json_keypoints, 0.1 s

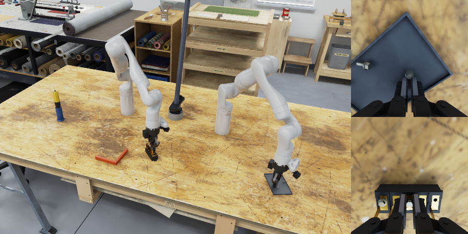R 435 9 57, 0 0 -100, 70 72 0, 8. L 461 673 29, 0 0 -100, 96 -29 0, 4. Camera 1671 512 1078, -81 -25 -53, -31 95 3
{"right": {"points": [435.4, 8.4, 176.6, 425.5, -1.7, 56.6, 445.2, 18.7, 56.6]}, "left": {"points": [461.5, 672.9, 149.3, 472.6, 669.8, 29.3, 449.7, 676.7, 29.4]}}

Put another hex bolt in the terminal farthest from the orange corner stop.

{"right": {"points": [434.9, 9.1, 176.6, 419.9, -6.3, 56.6, 450.1, 24.9, 56.6]}, "left": {"points": [461.5, 672.8, 149.4, 470.8, 670.3, 29.3, 451.5, 676.2, 29.4]}}
